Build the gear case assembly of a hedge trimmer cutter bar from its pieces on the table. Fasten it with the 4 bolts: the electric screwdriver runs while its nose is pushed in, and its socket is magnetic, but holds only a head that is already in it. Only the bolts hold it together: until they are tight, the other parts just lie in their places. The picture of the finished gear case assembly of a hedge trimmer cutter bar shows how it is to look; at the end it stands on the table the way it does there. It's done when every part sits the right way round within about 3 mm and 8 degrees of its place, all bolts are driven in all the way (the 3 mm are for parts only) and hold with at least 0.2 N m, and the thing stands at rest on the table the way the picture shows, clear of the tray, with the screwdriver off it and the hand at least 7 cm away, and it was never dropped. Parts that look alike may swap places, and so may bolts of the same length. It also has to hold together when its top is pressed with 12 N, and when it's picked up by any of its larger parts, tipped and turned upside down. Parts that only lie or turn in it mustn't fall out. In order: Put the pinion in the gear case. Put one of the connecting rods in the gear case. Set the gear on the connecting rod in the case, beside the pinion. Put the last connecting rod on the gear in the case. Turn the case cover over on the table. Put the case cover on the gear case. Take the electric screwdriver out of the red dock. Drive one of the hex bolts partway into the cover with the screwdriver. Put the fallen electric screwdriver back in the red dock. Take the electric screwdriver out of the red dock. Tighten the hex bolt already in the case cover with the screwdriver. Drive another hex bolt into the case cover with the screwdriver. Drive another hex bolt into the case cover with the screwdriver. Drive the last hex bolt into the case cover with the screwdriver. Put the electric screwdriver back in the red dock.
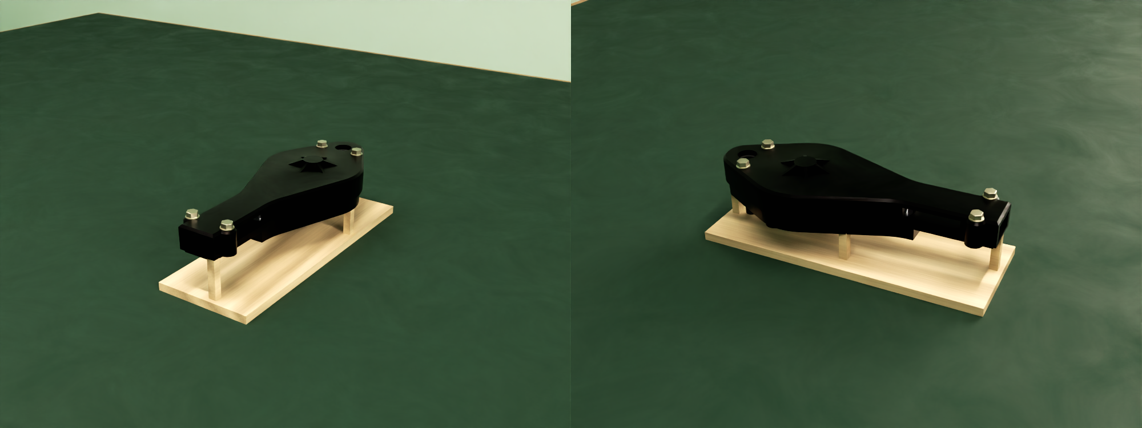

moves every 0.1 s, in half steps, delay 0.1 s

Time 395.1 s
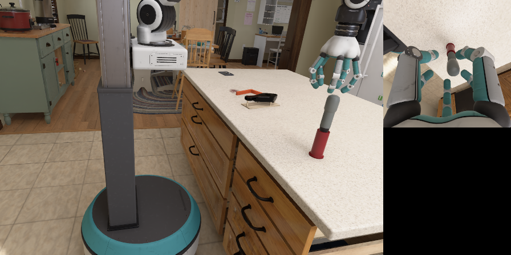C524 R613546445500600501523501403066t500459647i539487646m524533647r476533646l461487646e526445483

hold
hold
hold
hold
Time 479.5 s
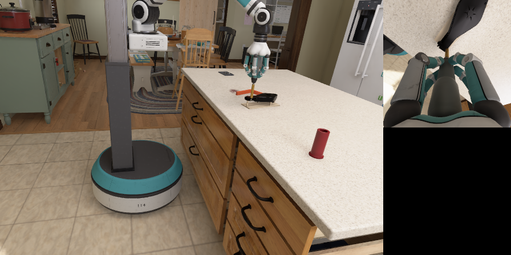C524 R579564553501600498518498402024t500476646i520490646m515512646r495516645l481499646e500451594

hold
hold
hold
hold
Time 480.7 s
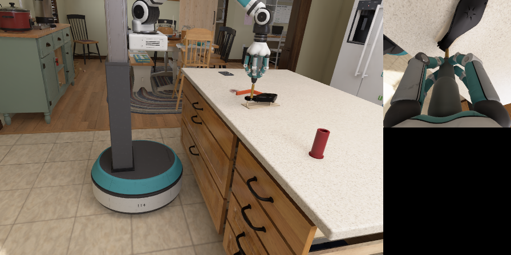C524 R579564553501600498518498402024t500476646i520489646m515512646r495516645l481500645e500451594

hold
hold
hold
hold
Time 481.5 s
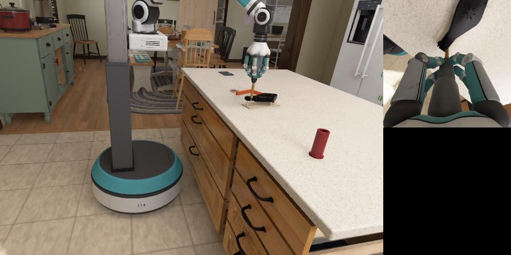C524 R579564553501600498518498402024t500476646i520489646m515512646r495516645l481500645e500451594

hold
hold
hold
hold
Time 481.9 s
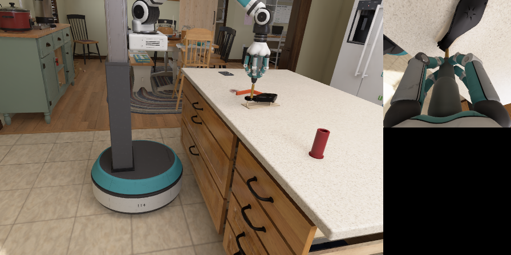C524 R579564553501600498518498402024t500476646i520489646m515512646r495516645l481500645e500451594

hold
hold
hold
hold
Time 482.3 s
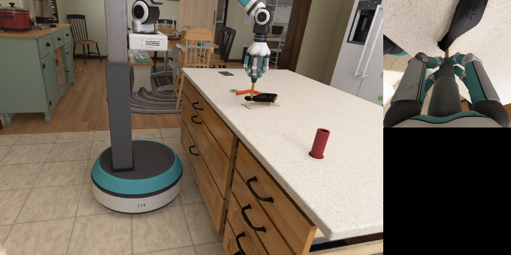C524 R579564553501600498518498402024t500476646i520489646m515512646r495516645l481500645e500451594

hold
hold
hold
hold
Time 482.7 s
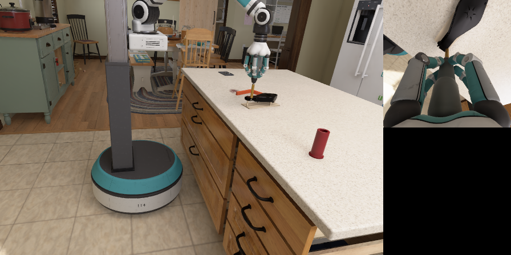C524 R579564553501600498518498402024t500476646i520489646m515512646r495516645l481500645e500451594

hold
hold
hold
hold
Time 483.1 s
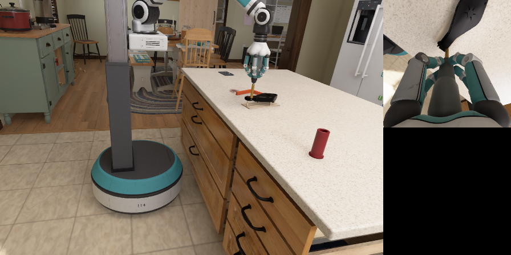C524 R579564553501600498518498402024t500476646i520489646m515512646r495516645l481500645e500451594

hold
hold
hold
hold
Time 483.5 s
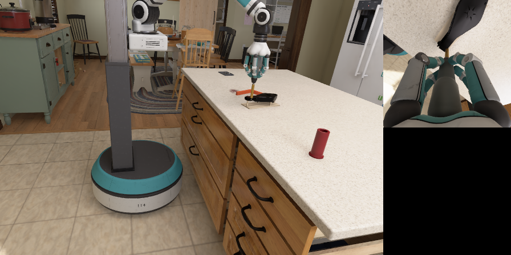C524 R579564553501600498518498402024t500476646i520489646m515512646r495516645l481500645e500451594

hold
hold
hold
hold
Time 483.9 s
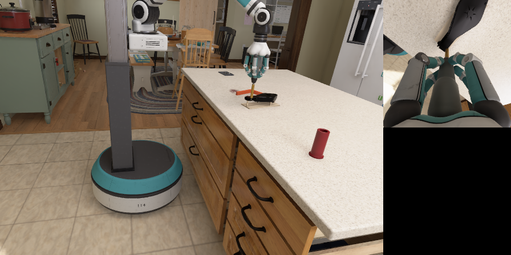C524 R579564553501600498518498402024t500476646i520489646m515512646r495516645l481500645e500451594

hold
hold
hold
hold
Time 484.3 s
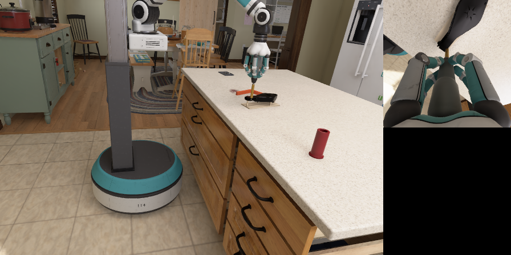C524 R579564553501600498518498402024t500476646i520489646m515512646r495516645l481500645e500451594

hold
hold
hold
hold
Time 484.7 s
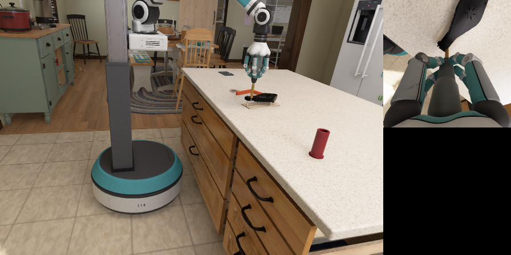C524 R579564553501600498518498402024t500476646i520489646m515512646r495516645l481500645e500451594

hold
hold
hold
hold
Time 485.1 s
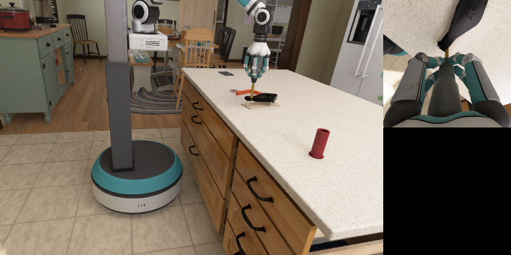C524 R579564553501600498518498402024t500476646i520489646m515512646r495516645l481500645e500451594

hold
hold
hold
hold
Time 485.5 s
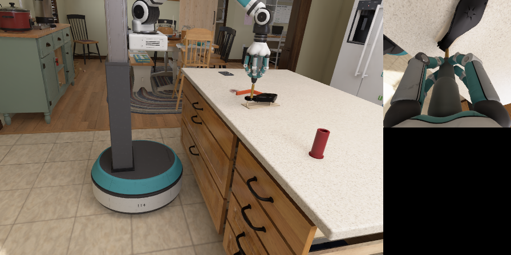C524 R579564553501600498518498402024t500476646i520489646m515512646r495516645l481500645e500451594

hold
hold
hold
hold
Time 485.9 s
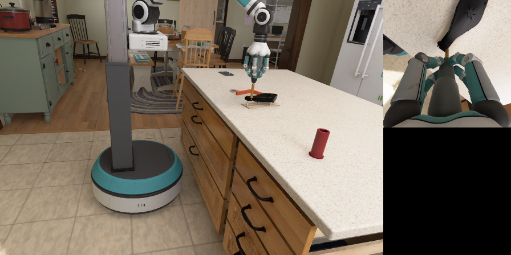C524 R579564553501600498518498402024t500476646i520489646m515512646r495516645l481500645e500451594

hold
hold
hold
hold
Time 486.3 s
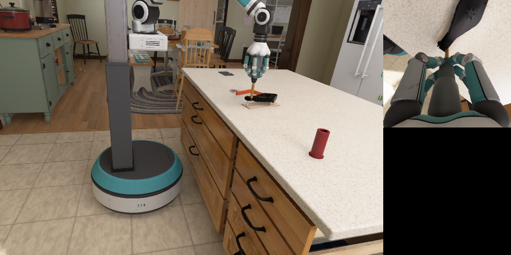C524 R579564553501600498518498402024t500476646i520489646m515512646r495516645l481500645e500451594

hold
hold
hold
hold
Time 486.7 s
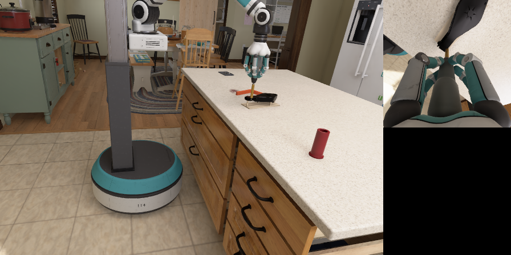C524 R579564553501600498518498402024t500476646i520489646m515512646r495516645l481500645e500451594

hold
R494516502
R494512502
R494506502
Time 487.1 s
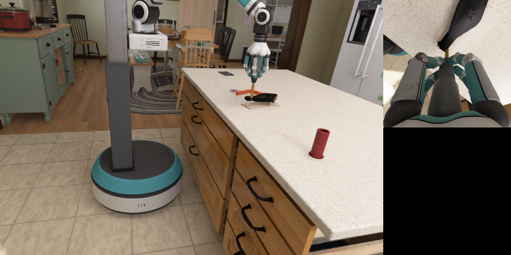C524 R579564553501600498518498402024t500476646i520489646m515512646r495516645l481500645e500451594

R494502502t500519489m479480481
R494498502
R494498502
hold
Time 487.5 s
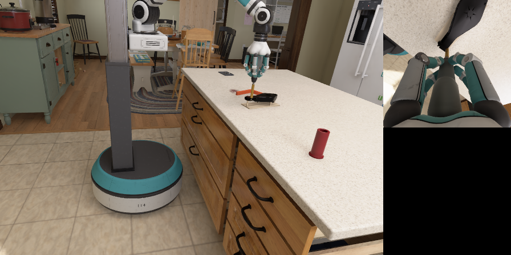C524 R579563553501600498518498402024t500476646i520489646m515512646r495516645l481500645e499450595

hold
hold
hold
hold
hold
hold
hold
hold
hold
Rm479479481
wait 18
Ri473512482
hold
hold
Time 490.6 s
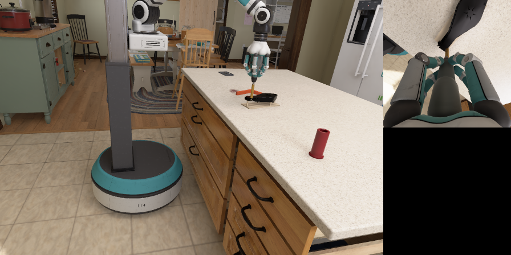C524 R579563553501600498518498402024t500476646i520489646m515512646r495516645l481500646e499450595

Rr511477483
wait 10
R494504502t500515493i479509488m484484487r509482488l522503488
Rt500505498i492503497m494494497r503494497l508501497
Rt500499500i500500501m500501500r499500500l499500500
Ri501500500
Rt500499499m500500499r499500499
Ri500500499m500500499r499500499l500499499
Rt500497499i502499499m501502499r498502499l498498499
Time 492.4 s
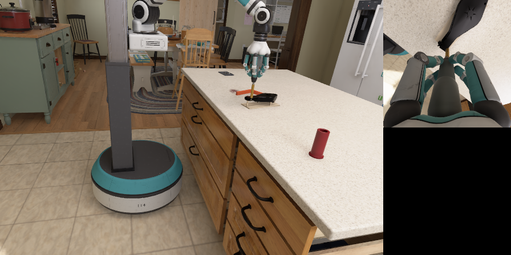C524 R579563553501600498518498402029t500474646i523488647m517513646r494518645l479500646e499450595

Rt500493500i507499499m503508499r492506500l491494500
Rt500490501i512500499m506515500r487511501l487491501
Ri510501500m504514501l489492501
Rt500496501i506501501m502509501r492506502
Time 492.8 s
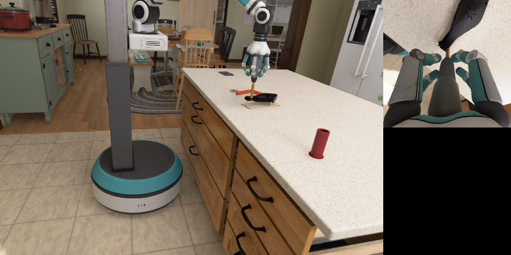C524 R578563553500600499518499402050t500465647i532488646m521525646r484526646l469492646e500450595

Rt500501500i501501501r496502501l498497501
R498502500
R498500500t500501500l500499500
R500496498502500500500
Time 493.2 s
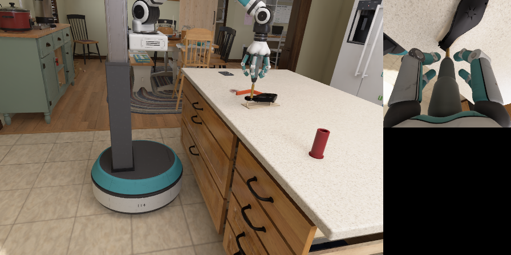C524 R579563553500600499518499402054t500465647i533489647m521528646r480528647l467490647e500450595

R502494498
R500494500502500502500
hold
R498496500
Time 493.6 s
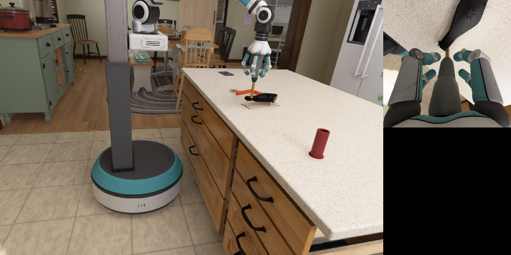C524 R579562553499600500518500402054t500465647i533489647m521528646r480528647l467490646e500451594

hold
hold
hold
hold
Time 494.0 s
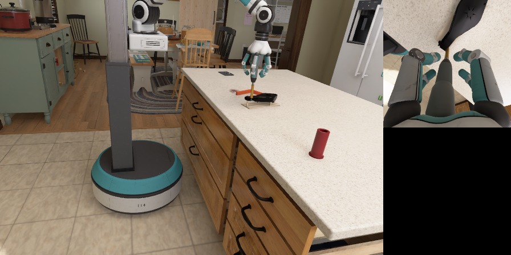C524 R579562553499600500518500402054t500465647i533489647m521528647r480528647l467490646e500451594

hold
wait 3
Rt500503500i497501500m498498500
Rt500506500i495502500m497496500l500499500
Ri495502500l500499500
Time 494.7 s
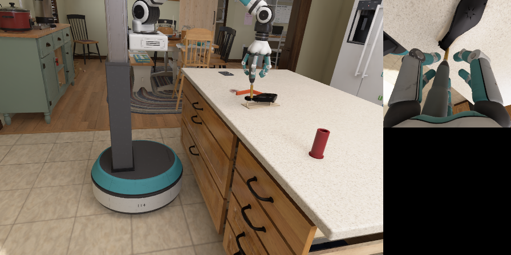C524 R579562553499600500518500402052t500467647i531490647m520527647r479529647l466489646e500451594

Rt500506500i495502500m497496500l499500500
Rt500506500i495502500m497496500l500501500
Rt500506500i495502500m497496500
Rt500506500i494502500m497496500
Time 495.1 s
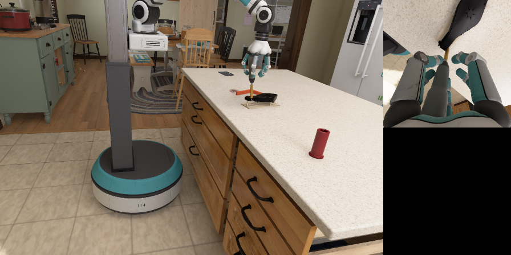C524 R579562553499600500518500402043t500475647i525492647m516522647r479529647l466489647e500451594

Rt500506500i494502500m497496500
Rt500506500i494502500m497496500
Rt500506500i494502500m497496500
Rt500506500i494502500m497496500
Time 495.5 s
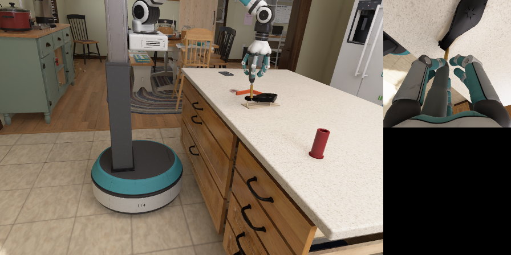C524 R579562553499600500518500402035t500482647i519494647m513518647r479529647l466489647e500451594

Rt500506500i494502500m497496500
Rt500506500i494502499m497496500
Rt500506499i493502499m497496500
Rt500506499i494502499m496495500
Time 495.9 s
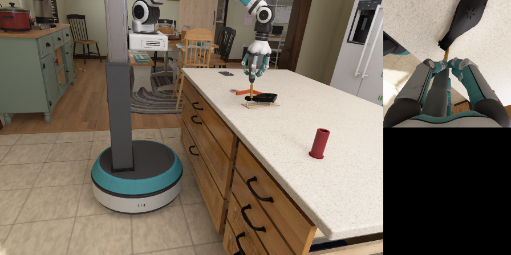C524 R579562553499600500518500402026t500489647i512496647m510513647r479529647l465489647e500451594

Rt500506500i494501500m496495500
Rt500505500i493501501m496495500
Rt500502499i492501501m496494499
Rm495493501
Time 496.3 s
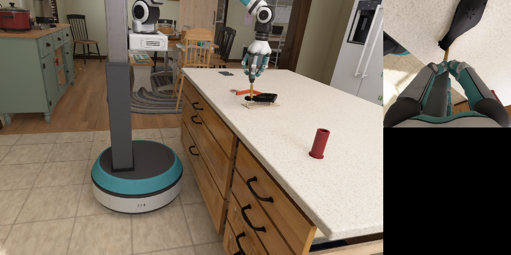C524 R579562553499600500518500402022t500492648i510498650m506510648r479529647l465489647e500451594

Rt500506497i489502497m494489499r503496499l504501499
Rt500520488i472508479m487480482r514481490l522507490
Rt500530478i458513460m479468462r523468478l537512478
Rt500534471i454514448m477465450r525465470l543515470
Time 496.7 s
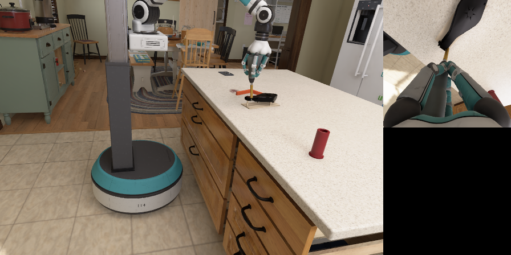C524 R579562553499600500518500402013t500496646i508500650m502509648r484525645l469488645e500451594

Rt500531473i455512451m478464454r522466472l540516472
Rt500526478i455507456m483463459r513474480l529520477
Rt500524480i456505458m487466464r516477482l515509489
hold
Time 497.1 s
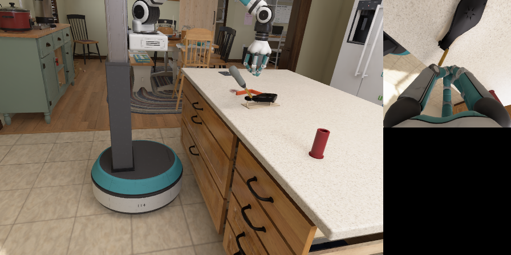C524 R579562553499600500518500402005t500502642i506508646m494508643r488516640l490494636e500451594

Rt500524479i455504458
Ri454505458l516509488
Ri453505458m487466464
Rl516509487
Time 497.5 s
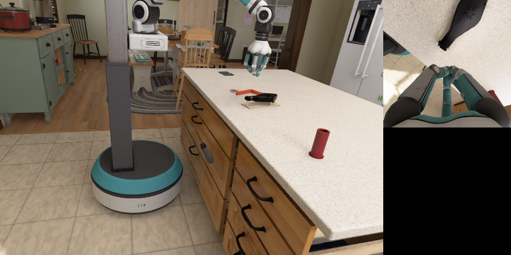C524 R579562553499600500518500402005t500502642i505509647m493508643r488516640l490494637e500451594

Ri453504457m487466464
Ri453504456
hold
hold
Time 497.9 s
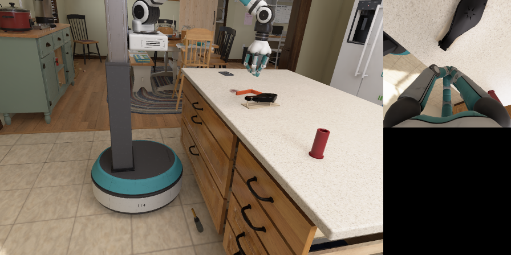C524 R579562553499600500518500402005t500501643i505510647m493507643r488516640l490494637e500451594

hold
hold
hold
hold
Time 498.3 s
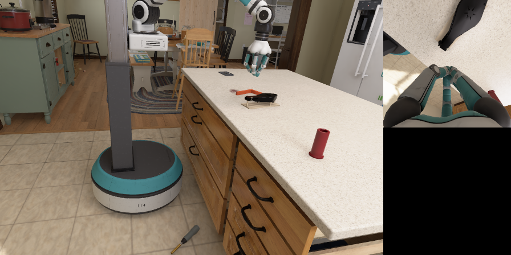C524 R579562553499600500518500402005t500501643i505510647m493507643r488516640l490494637e500451594

hold
hold
hold
hold
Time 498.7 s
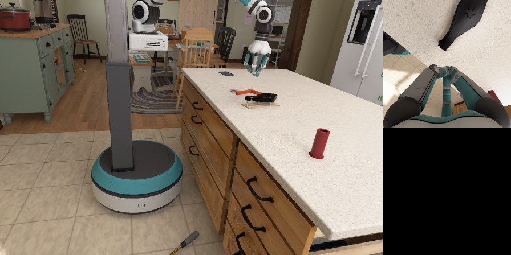C524 R579562553499600500518500402005t500501643i505510647m493507643r488516640l490494637e500451594

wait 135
Rt500519485i460503467m490472474r514482487l511507493
Rt500501499i485495493m499485491r505494500l491500507
Rt500465512i529483509m524520510r484523513l445485515
Rt500426509i572469504m548554508r465548510l411474501
Rt500417502i600463484m551563506r463552504l411473486
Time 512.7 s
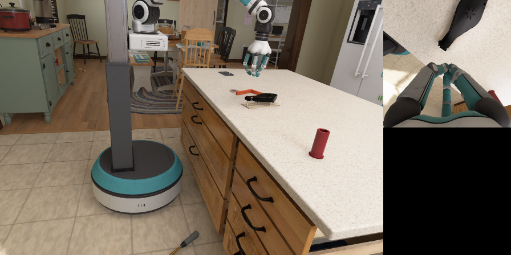C524 R579562553499600500518500402046t500471654i526496655m510520651r476533651l448482653e500451594

Rt500445494i582469478m539547498r473538496l447483482
Rt500473492m520522494r486520494l478493487
Rt500489496m512512494l488496490
Rt500494498i510496492
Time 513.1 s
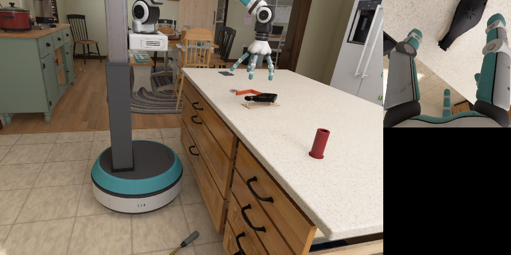C524 R579562553499600500518500402157t500413647i606466635m549568649r448571647l392465634e500451594

Ri507497494
hold
R498500502500494500500t500506500m499498500r502498500
R498504502500486500500t500510500m496494500r504495500
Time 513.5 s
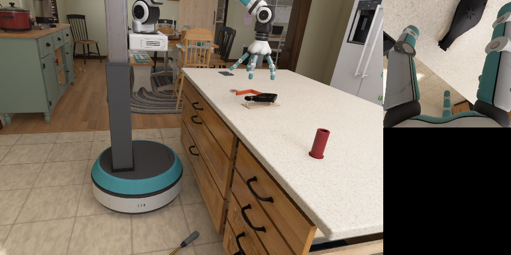C524 R579562553499600500519500402158t500411647i612463630m552572647r448572647l391464633e500451594

R498506502500478500500t500512500m494492500r506492500
R498508502500472500500t500510500m494491500r506491500
R498510502500470500500t500507500m494492500r506491500
R498512500500470500500t500505500m494491500r506492500
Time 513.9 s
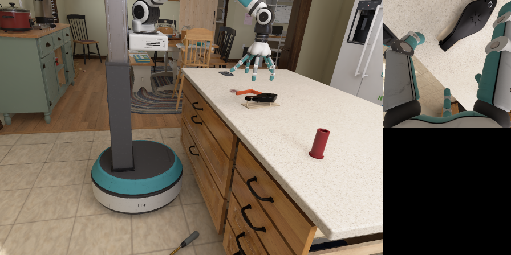C524 R579565553499600500538500408136t500425647i612463629m545562647r455562647l391464633e501452594

R498512500500470500500t500504500m494491500r506492500
R498510500500470498500t500505500m494491500r506492500
R498510500500470498500t500506500m494491500r506492500
R498510500500470500500t500507500m493491500r506491500
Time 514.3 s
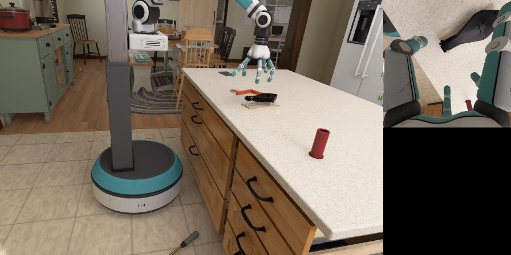C524 R579568553500600500558500419116t500431647i612463629m538552647r462552647l391464633e501453593

R498510502500468500500t500508500m493491500r506491500
R498510502500468500500t500508500m493491500r506491500
R498512502500470500500t500508500m493491500r507491500
R498512502500470500500t500508500m493491498r507491500
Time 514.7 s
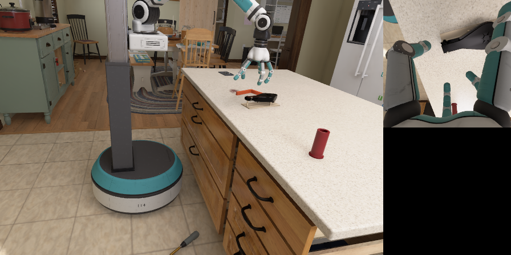C524 R579570553499600500576500435093t500440647i612463629m530541647r469542647l391464633e502454593

R498512500500470500500t500508500m493490494r507490496
R498510500500470500500t500509500m493490490r507490491
R498510500500470500500t500510500m494491489r507490488
R498510502500470498500t500511497m494492491r506492489
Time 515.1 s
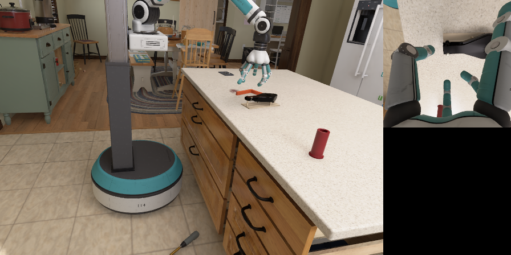C524 R579573553499600500589501454066t500451647i612463629m521529638r478530639l391464633e503456593

R498512502500470498500t500511492m494492494r506492493
R496512502500470500500t500511489m493491498r506492497
R496512502500468500500t500511488m494492499r506492499
R500510502500468500500t500511493m497496500r506491500
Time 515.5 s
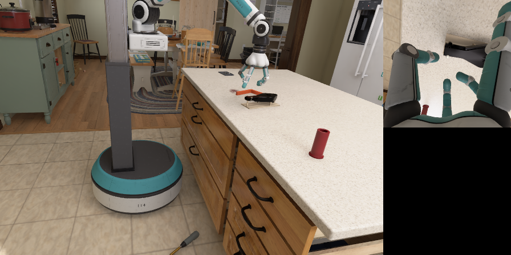C524 R579576553500600500597500477041t500465636i612463629m514520633r485521633l391464633e504457592

R500510502500470500500t500510496m497495499r503496499
R500510502500470500500t500508499r503496500
R500510502500470500500t500506500m498497500
R498510502500470500500t500504500
